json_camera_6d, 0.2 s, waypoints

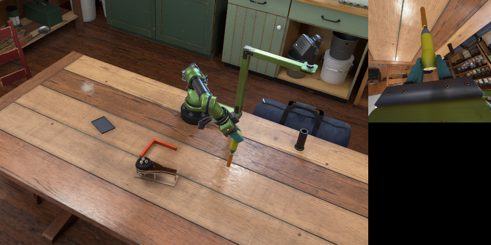R 210 50 1546, 56 52 65, -16 -70 70, 35. Camera 1348, 3 -76 -65
{"arm": {"position": [0.210, 0.050, 1.546], "rotation": [-0.817, 0.488, 0.306, -0.155, -0.698, 0.699], "gripper": 0.035}}

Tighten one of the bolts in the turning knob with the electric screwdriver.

{"arm": {"position": [0.115, 0.052, 1.539], "rotation": [-0.821, 0.406, 0.402, 0.007, -0.695, 0.719], "gripper": 0.025}}
